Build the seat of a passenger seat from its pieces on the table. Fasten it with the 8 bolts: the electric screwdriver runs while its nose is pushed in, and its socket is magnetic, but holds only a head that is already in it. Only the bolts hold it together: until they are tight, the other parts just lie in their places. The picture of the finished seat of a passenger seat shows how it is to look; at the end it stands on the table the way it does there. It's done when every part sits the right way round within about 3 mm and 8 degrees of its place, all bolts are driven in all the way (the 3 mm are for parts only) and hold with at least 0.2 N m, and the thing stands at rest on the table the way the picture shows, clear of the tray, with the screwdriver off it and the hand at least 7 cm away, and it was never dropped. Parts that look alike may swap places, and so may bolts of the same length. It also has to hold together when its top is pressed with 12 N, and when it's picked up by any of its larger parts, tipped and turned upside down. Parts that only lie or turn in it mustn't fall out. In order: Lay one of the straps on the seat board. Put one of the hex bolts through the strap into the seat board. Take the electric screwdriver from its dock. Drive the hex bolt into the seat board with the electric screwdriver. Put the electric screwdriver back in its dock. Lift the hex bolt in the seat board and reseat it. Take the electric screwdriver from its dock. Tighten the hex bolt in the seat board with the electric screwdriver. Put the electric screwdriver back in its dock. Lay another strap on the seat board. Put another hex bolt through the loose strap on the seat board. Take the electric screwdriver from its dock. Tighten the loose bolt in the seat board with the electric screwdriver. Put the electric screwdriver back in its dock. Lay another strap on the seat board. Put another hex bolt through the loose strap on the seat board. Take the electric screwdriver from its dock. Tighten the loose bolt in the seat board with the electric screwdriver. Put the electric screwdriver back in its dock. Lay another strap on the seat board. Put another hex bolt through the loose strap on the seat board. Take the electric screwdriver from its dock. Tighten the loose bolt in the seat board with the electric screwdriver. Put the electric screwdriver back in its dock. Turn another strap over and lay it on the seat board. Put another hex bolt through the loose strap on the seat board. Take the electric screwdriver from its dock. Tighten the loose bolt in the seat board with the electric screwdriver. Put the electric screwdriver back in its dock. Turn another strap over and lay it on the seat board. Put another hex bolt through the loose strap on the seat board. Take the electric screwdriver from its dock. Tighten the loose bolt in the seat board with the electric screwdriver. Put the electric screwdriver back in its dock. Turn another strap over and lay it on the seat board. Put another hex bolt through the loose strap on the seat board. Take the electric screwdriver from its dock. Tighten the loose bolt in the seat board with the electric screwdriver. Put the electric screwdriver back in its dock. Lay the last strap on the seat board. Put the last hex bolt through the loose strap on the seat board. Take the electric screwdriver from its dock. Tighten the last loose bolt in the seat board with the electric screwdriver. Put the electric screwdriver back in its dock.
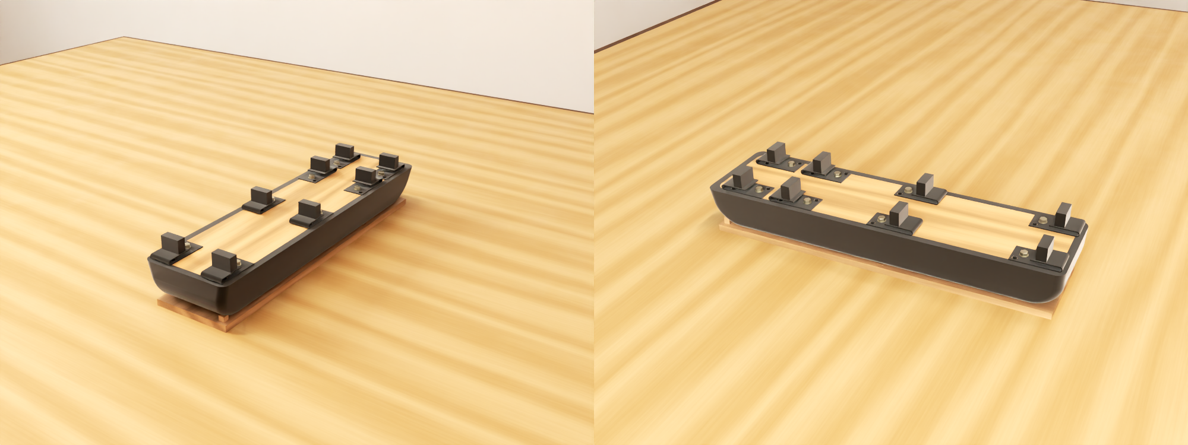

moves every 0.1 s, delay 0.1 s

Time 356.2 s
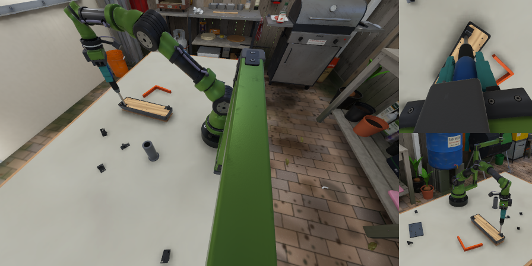C551 R395582400494600499461499592034e467527365

hold
R499505500
hold
hold
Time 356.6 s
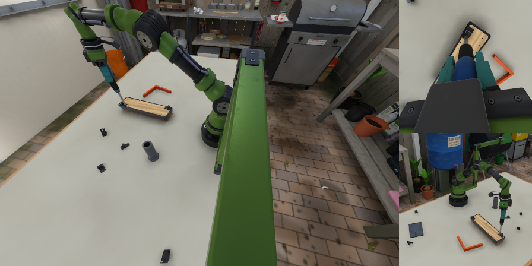C551 R395583400495600499461499592034e467528365

hold
R499504499
hold
hold
